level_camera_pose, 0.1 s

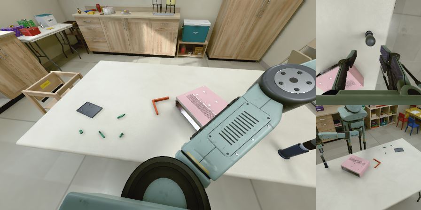R 629 309 173, 1 100 -1, -3 -1 -100, 60. Base. Camera 578, 0 75 66, 100 0 0
R657577293501600499497499400060 B500500500

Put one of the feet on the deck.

R649569297502600499496499400060
